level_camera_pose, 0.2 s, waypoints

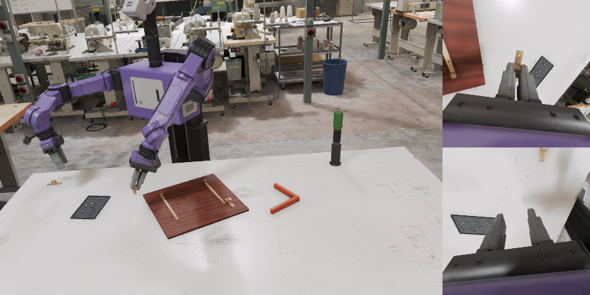R -699 676 1364, 21 98 0, -15 3 99, 39. L -361 691 1178, -44 88 -17, -83 -48 -29, 11. Base. Camera 1562, -3 43 90, 100 7 0
R325669591521598500485503599039 L410673544456588483417452471011 B500500500

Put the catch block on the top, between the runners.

R312676599509600500489501599032 L425677534475596490411473463000
